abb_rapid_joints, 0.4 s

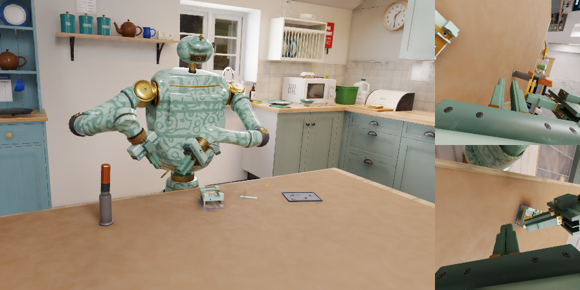R joints 40 65 -26 109 136 -106 -129, 431 -296 168, -3 55 -83, -23 81 54, 0. L joints 65 4 -80 99 47 -61 -52, 449 -203 141, 36 -74 -57, 11 -58 81, 13. Torso joints 278. Base. Camera 1618 -724 549, -84 49 -23, 49 87 4
T_ROB_R: MoveAbsJ [40.0,65.3,-25.5,108.7,135.6,-106.2,-128.8], vmax, fine, tool0;
T_ROB_R: g_MoveTo 0.3;
T_ROB_L: MoveAbsJ [64.7,3.9,-79.6,98.9,46.7,-60.6,-51.9], vmax, fine, tool0;
T_ROB_L: g_MoveTo 13.0;
Set_torso [277.9];
Set_base [0.0,0.0,0.0];

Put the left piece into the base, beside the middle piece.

T_ROB_R: MoveAbsJ [32.9,58.0,-24.4,110.2,127.0,-100.7,-138.2], vmax, fine, tool0;
T_ROB_R: g_MoveTo 0.2;
T_ROB_L: MoveAbsJ [64.7,3.9,-79.6,98.9,46.6,-60.6,-51.9], vmax, fine, tool0;
